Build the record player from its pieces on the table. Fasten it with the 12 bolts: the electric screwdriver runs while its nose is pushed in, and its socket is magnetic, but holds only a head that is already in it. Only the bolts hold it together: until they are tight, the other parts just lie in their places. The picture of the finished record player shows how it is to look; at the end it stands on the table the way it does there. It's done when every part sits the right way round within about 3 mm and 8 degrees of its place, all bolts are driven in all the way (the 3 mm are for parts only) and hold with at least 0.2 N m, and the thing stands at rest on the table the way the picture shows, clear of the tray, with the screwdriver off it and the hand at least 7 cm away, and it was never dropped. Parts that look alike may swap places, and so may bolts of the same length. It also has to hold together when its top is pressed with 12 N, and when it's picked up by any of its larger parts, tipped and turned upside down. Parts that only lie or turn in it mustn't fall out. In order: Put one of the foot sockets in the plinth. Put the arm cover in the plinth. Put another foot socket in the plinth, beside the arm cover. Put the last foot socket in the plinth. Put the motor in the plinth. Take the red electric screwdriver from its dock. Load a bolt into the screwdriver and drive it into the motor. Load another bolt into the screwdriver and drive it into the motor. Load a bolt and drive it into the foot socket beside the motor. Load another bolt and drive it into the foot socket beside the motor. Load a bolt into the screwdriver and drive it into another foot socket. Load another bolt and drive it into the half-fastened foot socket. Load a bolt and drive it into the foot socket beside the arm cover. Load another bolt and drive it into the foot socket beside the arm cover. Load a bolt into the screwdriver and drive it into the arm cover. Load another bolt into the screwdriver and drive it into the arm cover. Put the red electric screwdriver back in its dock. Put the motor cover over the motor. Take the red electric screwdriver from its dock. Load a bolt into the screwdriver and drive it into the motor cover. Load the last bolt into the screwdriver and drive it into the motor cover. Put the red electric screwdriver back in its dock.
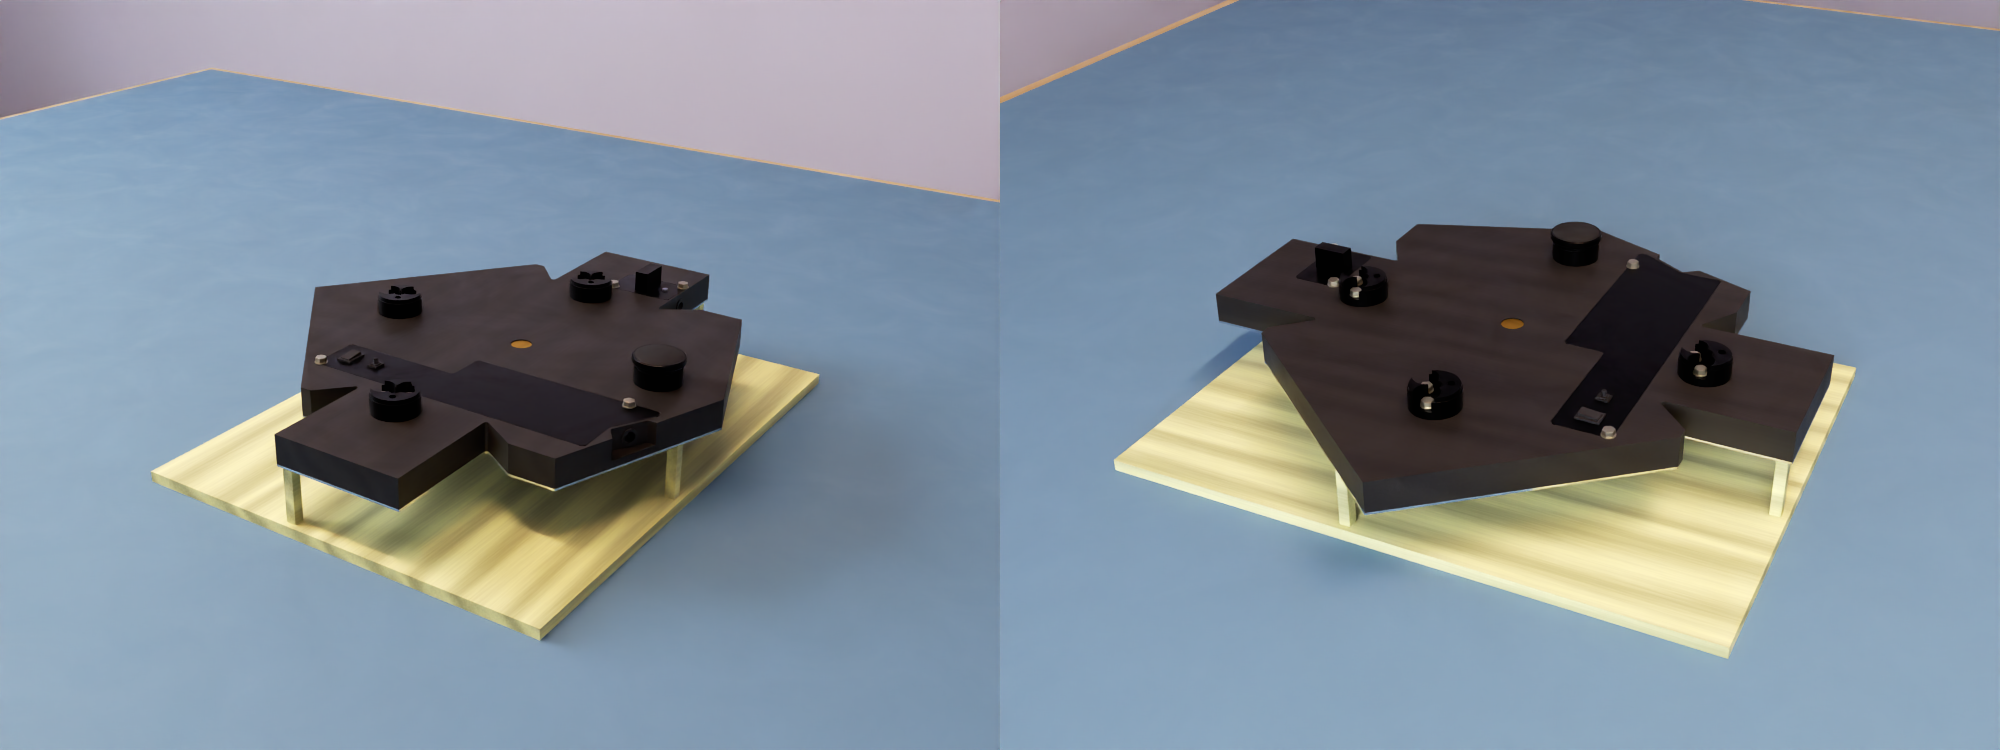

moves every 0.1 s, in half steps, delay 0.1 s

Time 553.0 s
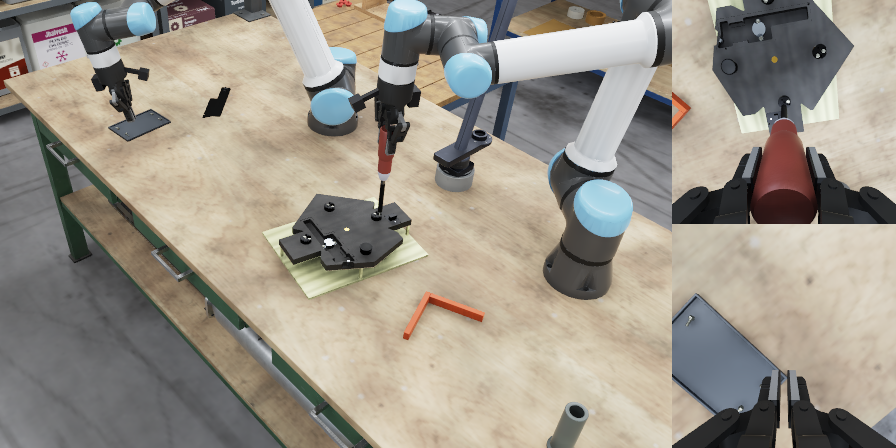C540 R368743654520598497504496400006 L536697560496600499466500594036

R436516536501494526500
R450520527502496520494
R467522517503498514500
R482524510502498510500
R493522504
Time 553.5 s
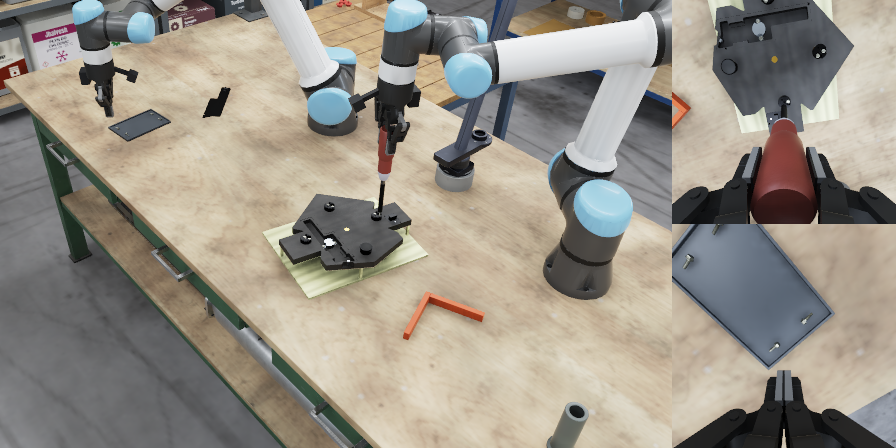C540 R352747663500600499509499400000 L536697560496600499466500594036

R498516502
hold
hold
hold
hold
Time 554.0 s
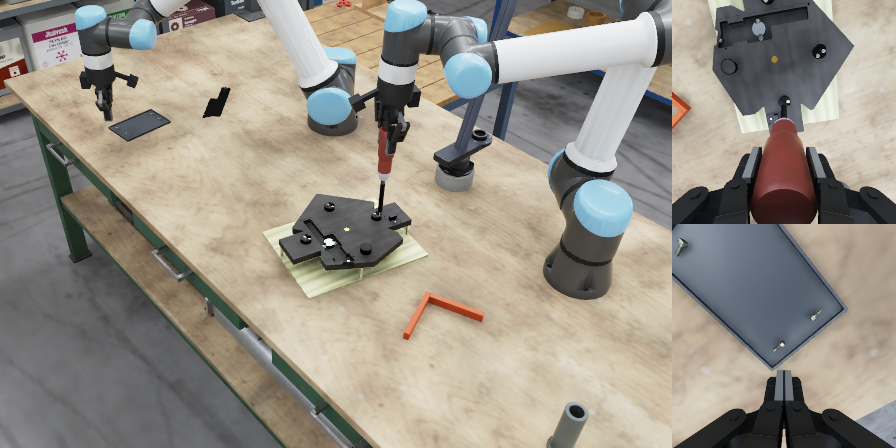C540 R351751664498600500509500400000 L536697560496600499466500594036

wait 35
R500504500
R502508502 L500500500
R504516501
R504522501 L500500498
R506524501 L500500498
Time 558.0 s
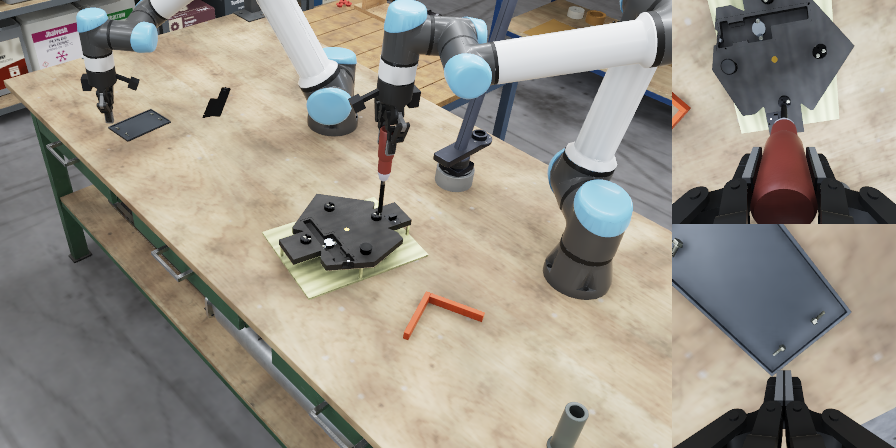C540 R352753664498600500509500400000 L536698559496600499466500594036

R504520501 L500502498
R502516500 L500502500
R502510500500502500500 L500502500
R504504501 L500502500
R506500501 L500502500
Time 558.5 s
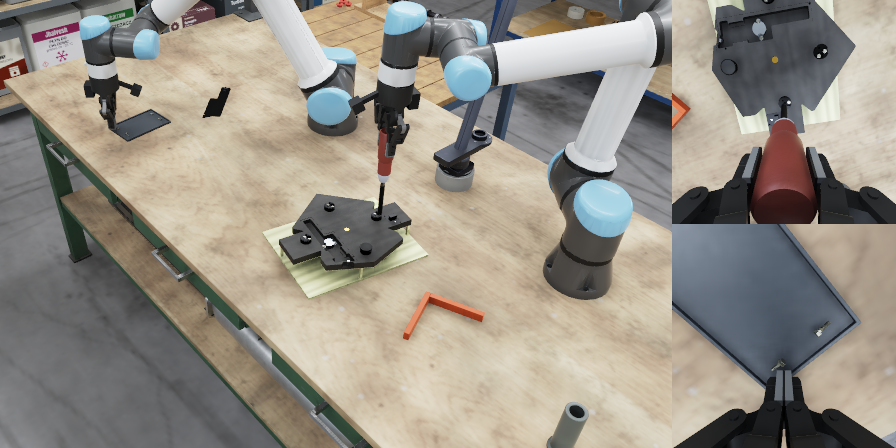C540 R353757664498600500508500400000 L536699559496600499466500594036

R511500502
R515500501
R517502503
R519502502
R517500503
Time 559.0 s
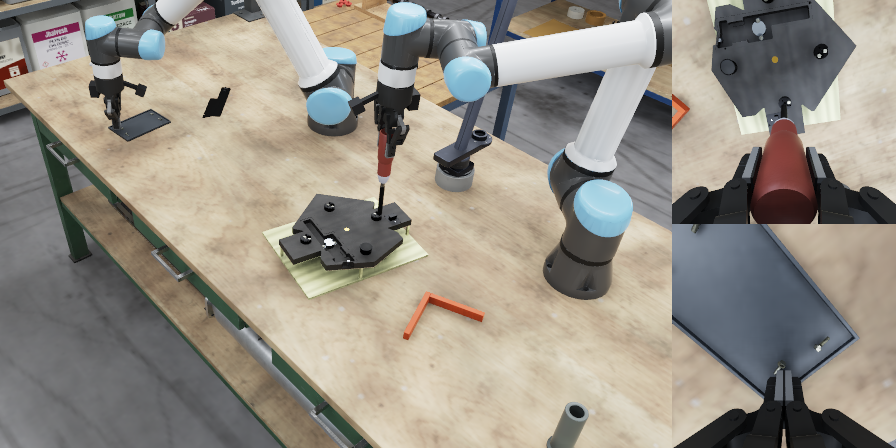C540 R356758664498600500508500400000 L536699559496600499466500594036

R516498501
R515498501
R515500501
R511498502
R504490501500500500514
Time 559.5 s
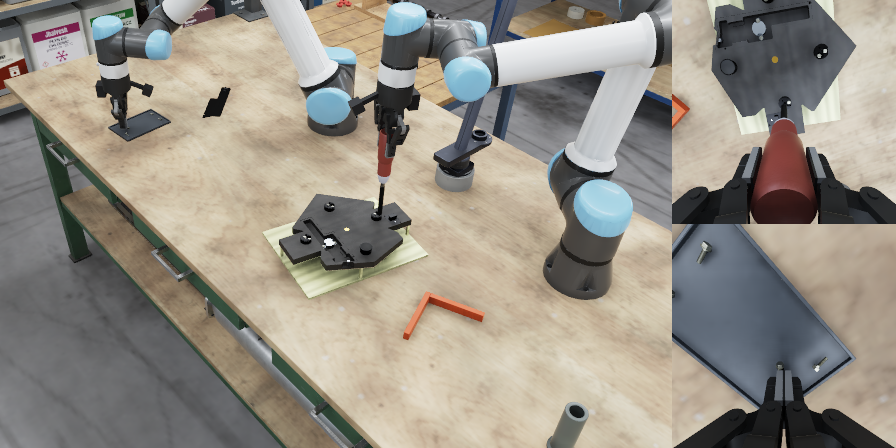C540 R360758665498600500508500400000 L536699559496600499466500594036

R498482502500504500507
R493476506500508500503
R489478508500510502500
R491486508500510502500
R495494503500506500500
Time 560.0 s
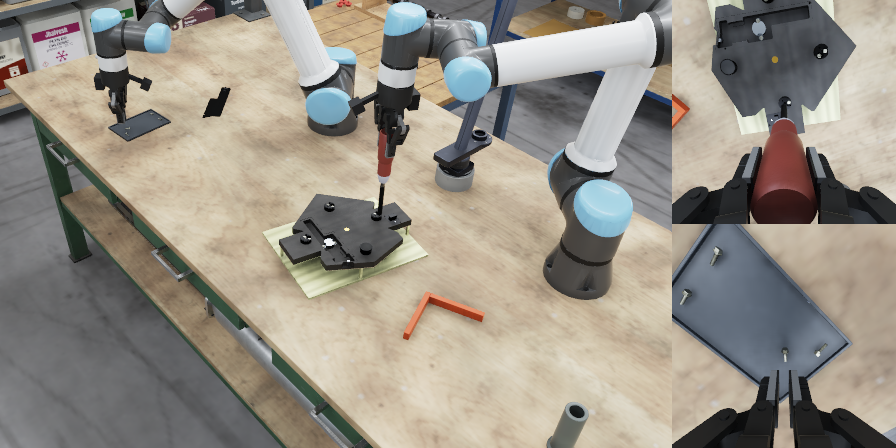C540 R359753666496600500503500400008 L536699559496600499466500594036

R498498500
hold
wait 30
R500502500
R502506500500498500500 L500498502
R505512497500494500500 L500500500
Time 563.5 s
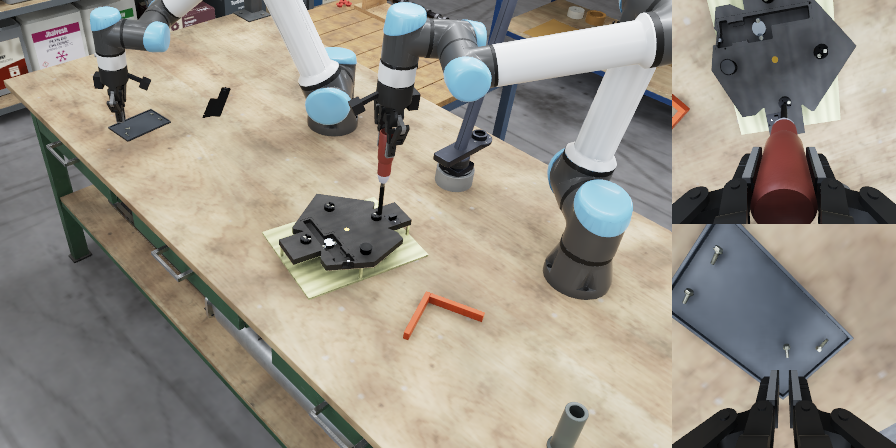C540 R359752666497600500501500400008 L536699559496600499466500594036

R507516496500492500500 L500502500
R505518497500492500500 L500504500
R504516497 L500502500
R502514498500498500500
R502510500500498500500
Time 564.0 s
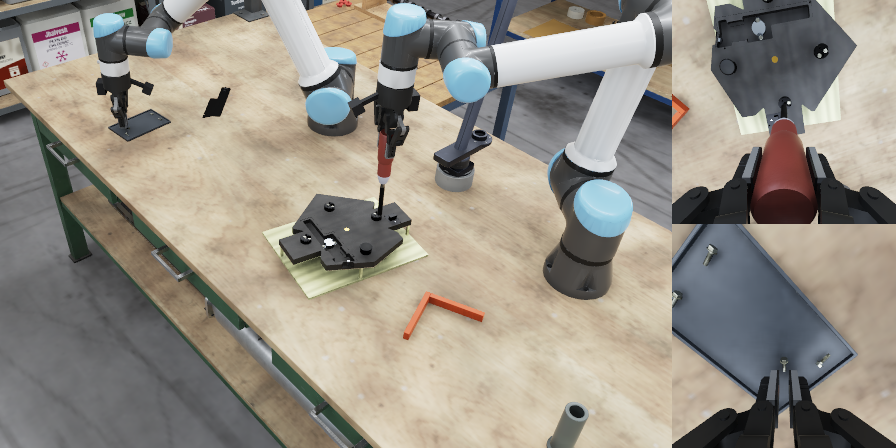C540 R360757666497600500507500400008 L536700559496600499466500594036

R500508500 L500502500
R500504500
hold
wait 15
R500502500
L502502500
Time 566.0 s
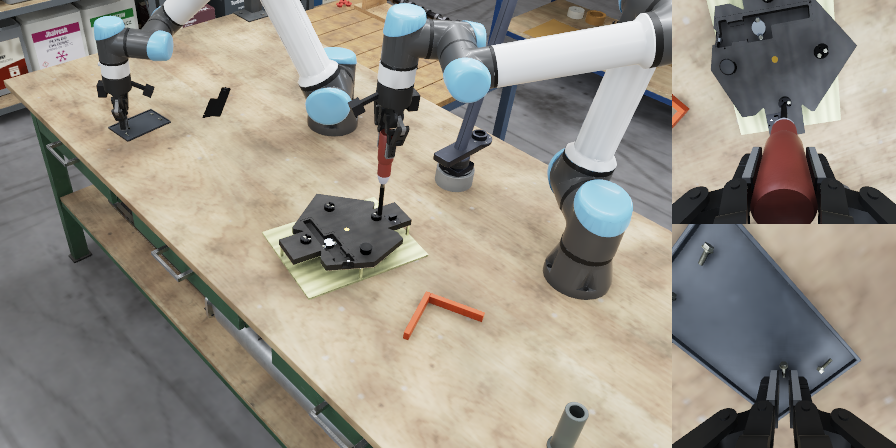C540 R360758666497600500507500400008 L536700559496600499466500594036

L502500498
hold
L502500498
L502500498
hold
